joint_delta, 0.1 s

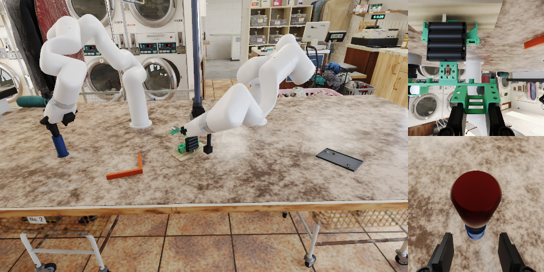R joints 87 -35 -91 127 -67 95 -34, 404 -564 165, -34 -59 -73, -87 50 0, 54. L joints -22 58 60 91 11 77 68, 459 -19 150, -68 -56 -46, 64 -77 -1, 23. Camera 1271 55 525, -89 -2 -45, 0 100 -3

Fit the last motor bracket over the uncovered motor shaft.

L503584522485576534486477
